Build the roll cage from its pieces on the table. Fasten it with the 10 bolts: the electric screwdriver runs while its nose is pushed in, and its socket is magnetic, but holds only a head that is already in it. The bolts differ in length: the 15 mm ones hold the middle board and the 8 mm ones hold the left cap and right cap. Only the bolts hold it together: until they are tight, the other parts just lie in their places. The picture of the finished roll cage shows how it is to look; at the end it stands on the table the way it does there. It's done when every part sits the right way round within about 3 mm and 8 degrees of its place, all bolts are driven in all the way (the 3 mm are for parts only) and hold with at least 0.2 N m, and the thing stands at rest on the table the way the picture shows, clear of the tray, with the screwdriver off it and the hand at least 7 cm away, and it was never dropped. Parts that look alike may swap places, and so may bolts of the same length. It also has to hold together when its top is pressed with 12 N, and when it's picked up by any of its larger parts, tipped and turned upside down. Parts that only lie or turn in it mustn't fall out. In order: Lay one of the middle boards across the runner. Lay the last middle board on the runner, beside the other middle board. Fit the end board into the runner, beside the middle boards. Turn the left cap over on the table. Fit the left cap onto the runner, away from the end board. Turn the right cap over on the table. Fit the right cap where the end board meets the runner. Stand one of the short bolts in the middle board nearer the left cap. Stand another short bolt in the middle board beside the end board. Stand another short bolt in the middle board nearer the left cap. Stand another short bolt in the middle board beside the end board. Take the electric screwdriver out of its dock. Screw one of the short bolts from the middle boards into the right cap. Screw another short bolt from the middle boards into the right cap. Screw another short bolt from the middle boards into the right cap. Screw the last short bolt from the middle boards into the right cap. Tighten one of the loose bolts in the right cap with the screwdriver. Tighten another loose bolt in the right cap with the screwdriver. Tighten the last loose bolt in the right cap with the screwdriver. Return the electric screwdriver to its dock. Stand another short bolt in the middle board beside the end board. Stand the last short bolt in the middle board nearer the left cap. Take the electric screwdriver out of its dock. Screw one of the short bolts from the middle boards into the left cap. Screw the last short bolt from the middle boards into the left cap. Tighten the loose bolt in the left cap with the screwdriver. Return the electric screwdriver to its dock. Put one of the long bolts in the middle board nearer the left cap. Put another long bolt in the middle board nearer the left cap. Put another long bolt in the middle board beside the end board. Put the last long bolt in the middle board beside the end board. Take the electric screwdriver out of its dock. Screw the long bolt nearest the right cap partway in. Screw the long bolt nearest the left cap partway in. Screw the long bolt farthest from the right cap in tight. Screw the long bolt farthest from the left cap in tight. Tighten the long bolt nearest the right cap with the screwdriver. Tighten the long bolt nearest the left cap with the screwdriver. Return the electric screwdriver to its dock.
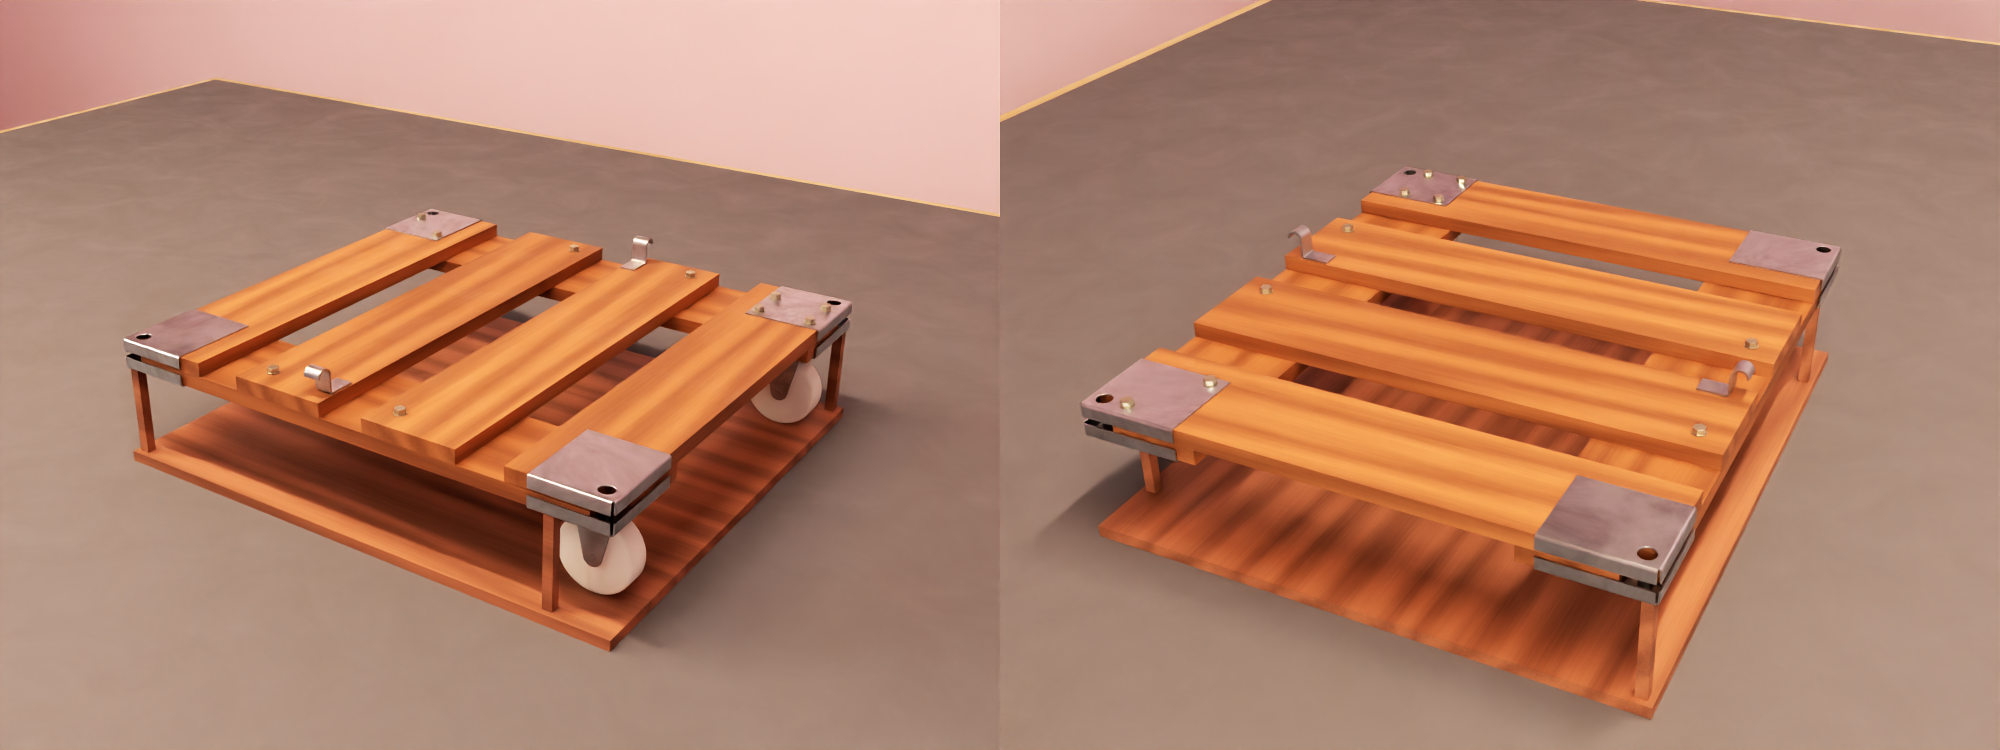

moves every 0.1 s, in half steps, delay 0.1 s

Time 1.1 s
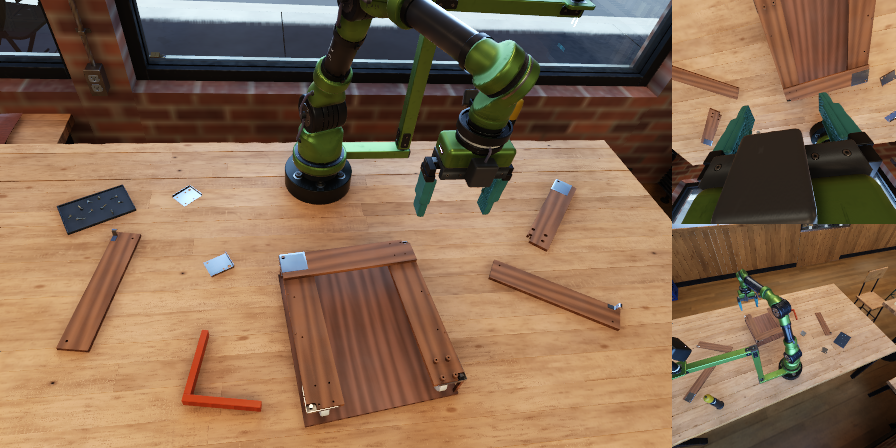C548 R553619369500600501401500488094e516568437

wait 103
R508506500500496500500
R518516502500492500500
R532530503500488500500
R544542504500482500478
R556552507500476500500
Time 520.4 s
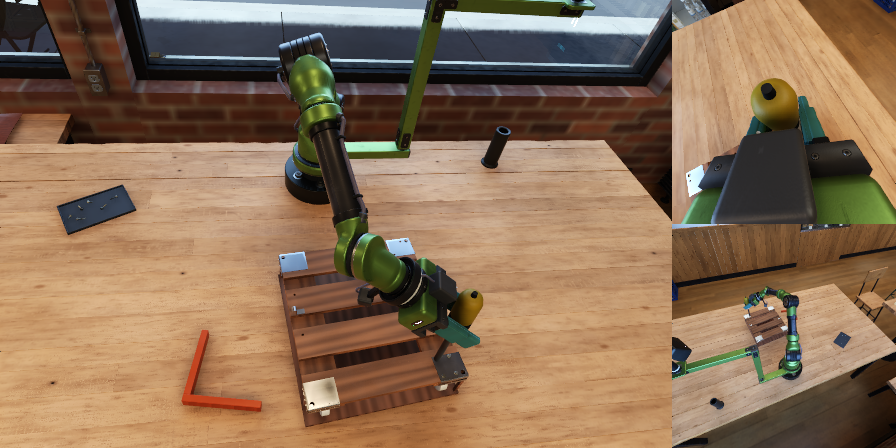C548 R562646332581558489486500401040e494584408

hold
hold
hold
hold
hold
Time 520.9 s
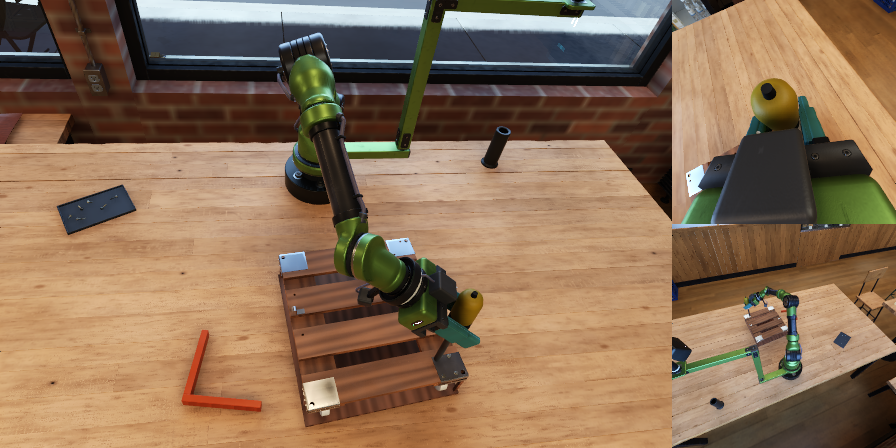C548 R562646332581558489486500401040e494584408

hold
hold
hold
hold
hold
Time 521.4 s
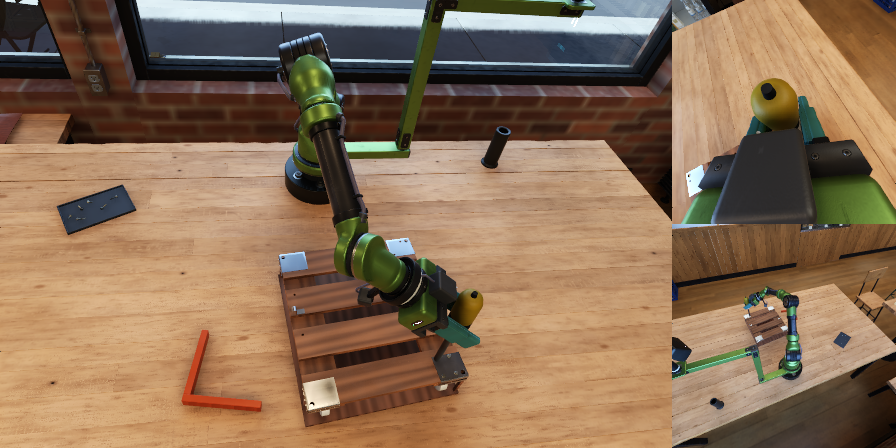C548 R562646332581558489486500401040e494584408

hold
hold
hold
hold
hold
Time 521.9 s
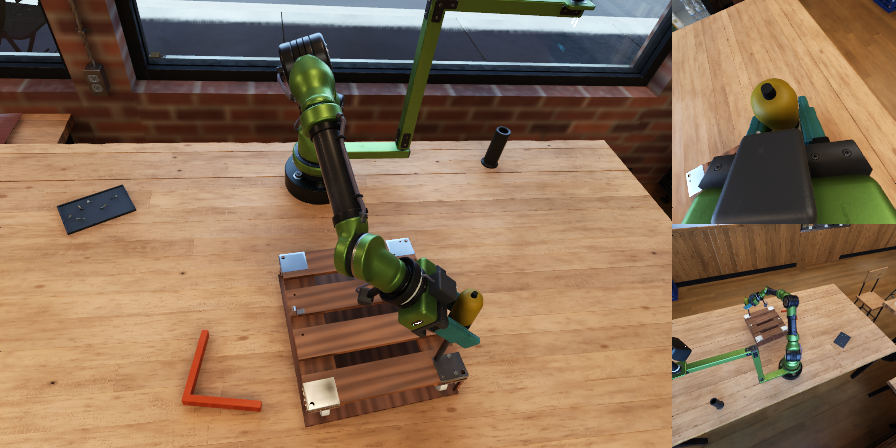C548 R562646332581558489486500401040e494584408

R500506500
R500502500500498500500
R502498500500494500500
R502498502500492502500
R502496502498492500500
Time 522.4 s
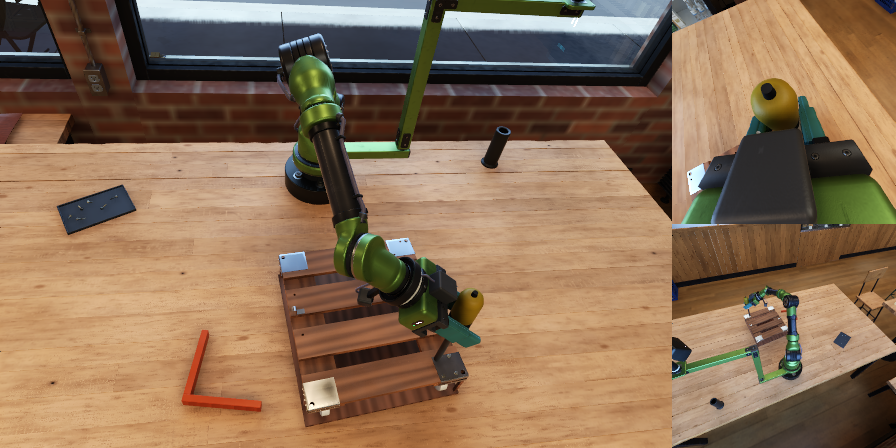C548 R562645333581558491488501401040e494585408

R500494500
R500492500500498500500
R500488500
hold
hold
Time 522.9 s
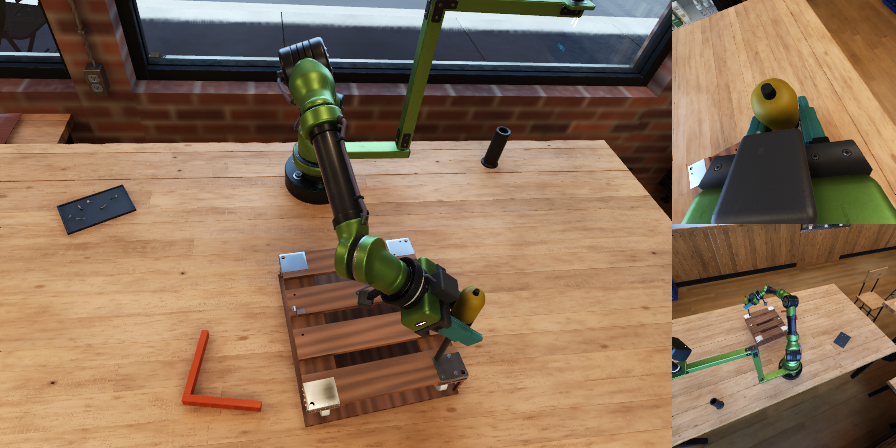C548 R562644333581558493492500400040e494585407

R500498500
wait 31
R500496498500498500500
R501492496500496500500
R502488490500490500500
R506482481500482500500
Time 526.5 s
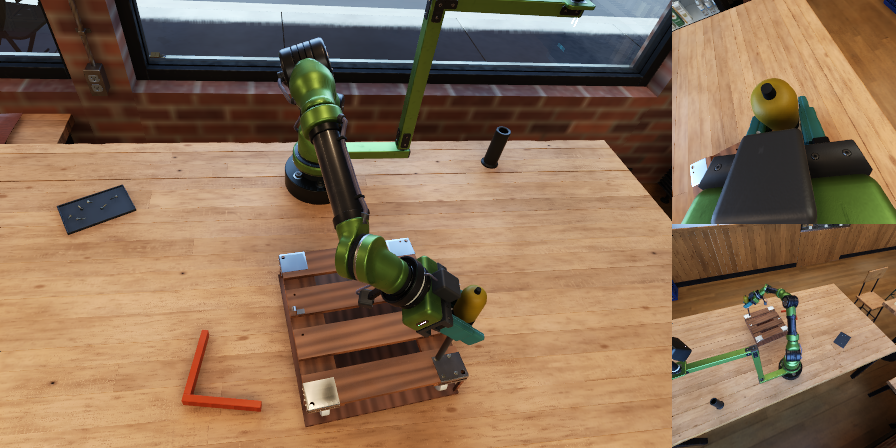C548 R563643332581558495493500400040e494586407

R508484475500476500500
R506494475500478500500
R504502481500484500500
R502502490
hold
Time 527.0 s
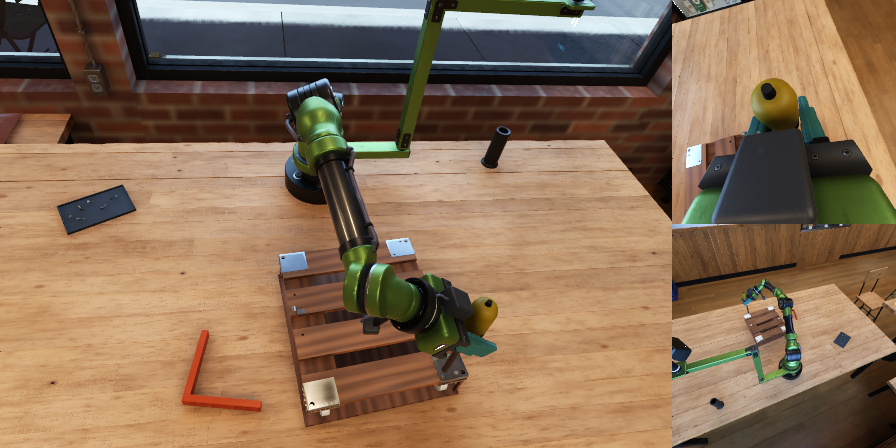C548 R564641327581558509511501401040e499598396

R500500500
hold
hold
R500498500
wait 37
R500502500
R500508500
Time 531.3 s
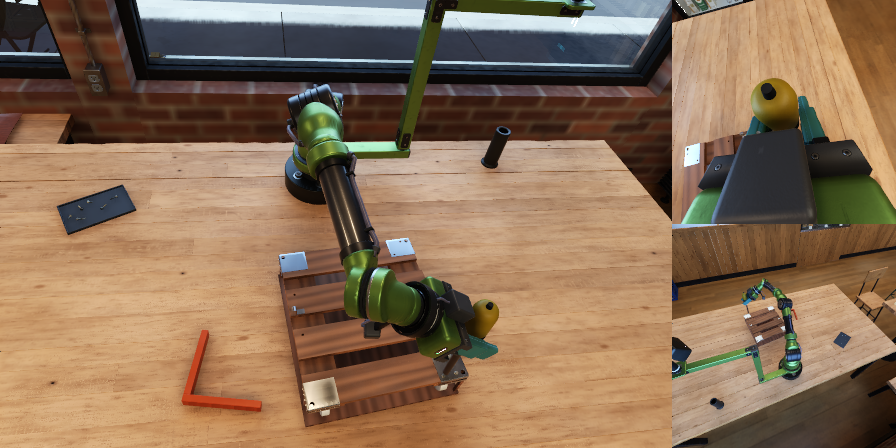C548 R564641327581558510512500401040e499599396

R500512500
R500510500
R500506500
R498506500
R498506500
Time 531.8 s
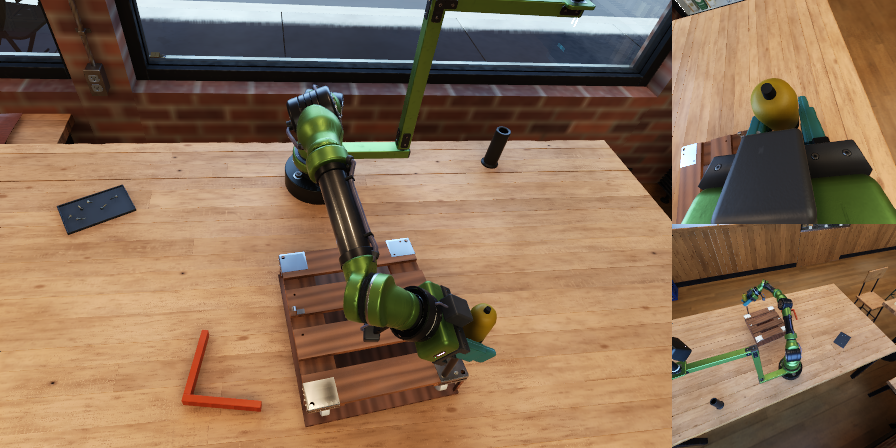C548 R564644327581558510512500401040e498599396

R500506500
R500508500
R500510500
R500510500
hold
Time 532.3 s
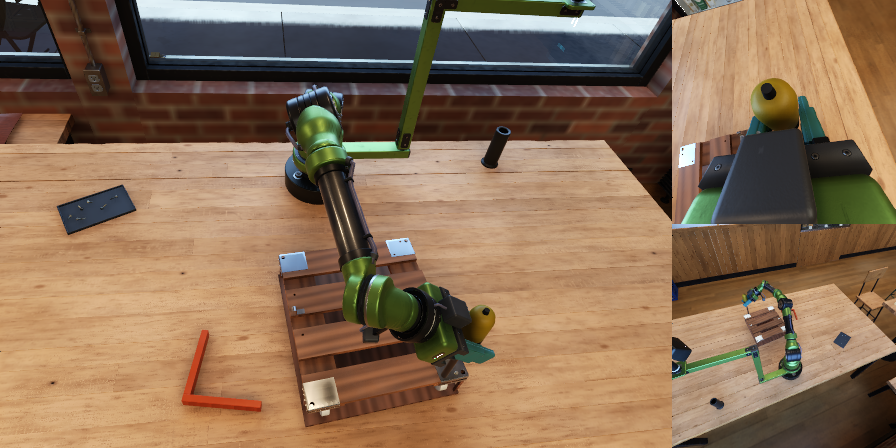C548 R564644326581558510512500401040e498599396

hold
hold
hold
hold
hold
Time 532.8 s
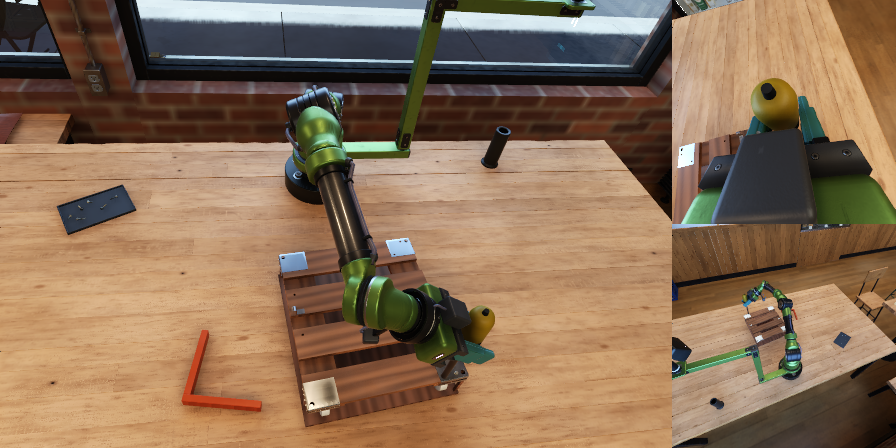C548 R564645326581558510512500401040e498600395

hold
hold
hold
hold
hold
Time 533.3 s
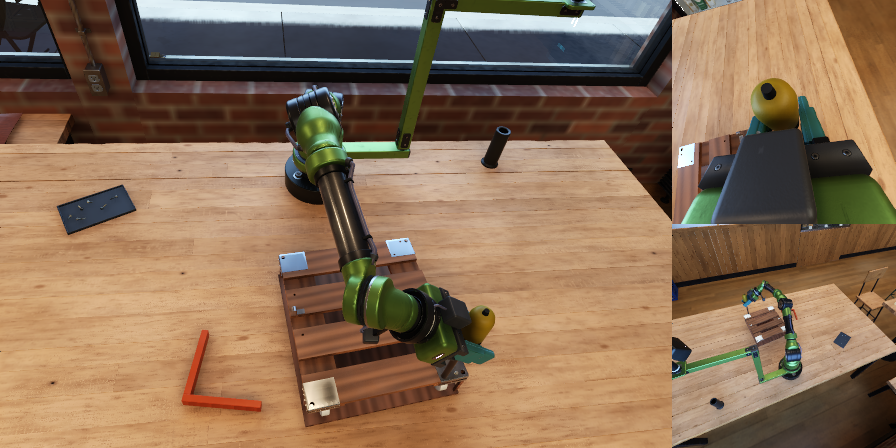C548 R564645326581558510512500401040e498600396

hold
hold
hold
hold
hold
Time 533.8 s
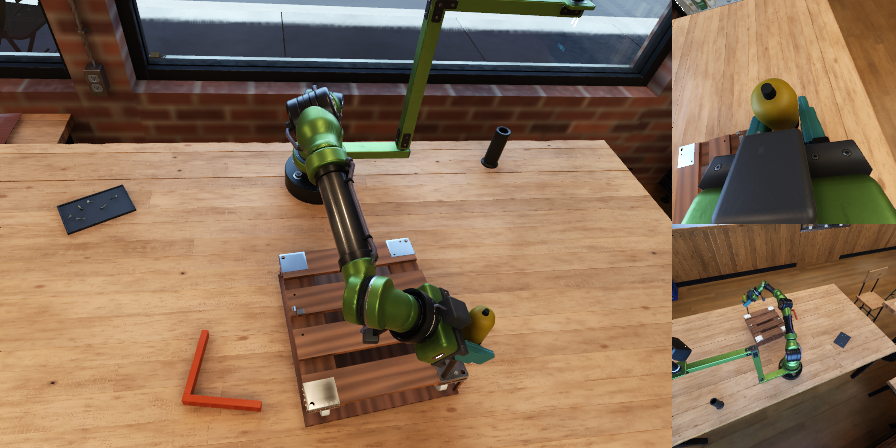C548 R564645326581558510512500401040e498600396

hold
hold
hold
hold
hold
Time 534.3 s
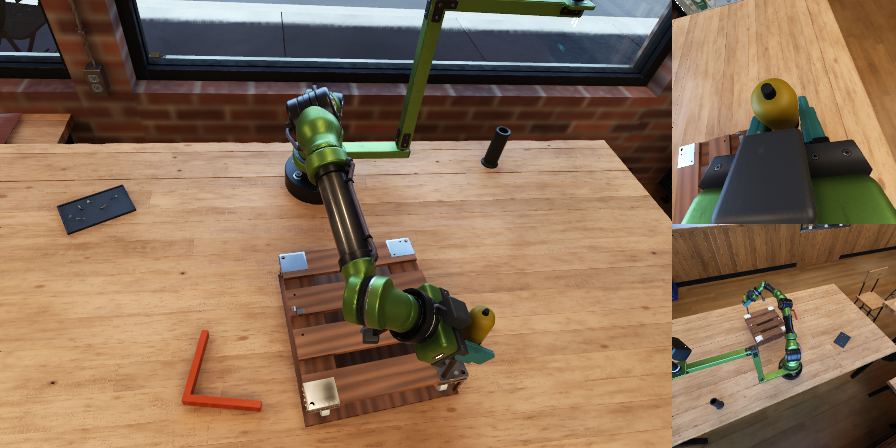C548 R564645326581558510512500401040e498600396

R500506500
R500508500
R500510500
R500510500
R500510500
